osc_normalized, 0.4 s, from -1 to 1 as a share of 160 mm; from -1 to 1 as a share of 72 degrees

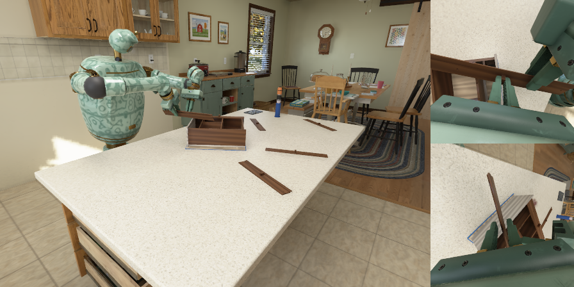R 497 -6 941, 0 60 -80, 0 80 60, 20. L 557 15 943, -1 -43 -90, -100 0 1, 7. Base. Camera 1214 -1100 1240, -38 86 -35, 91 41 0

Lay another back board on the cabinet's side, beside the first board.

[0.009, -0.116, 0.141, -0.003, -0.002, -0.003, 0.63, 0.000, 0.000, 0.000, 0.000, 0.000, 0.000, 1.00, 0.000, 0.000, 0.000]
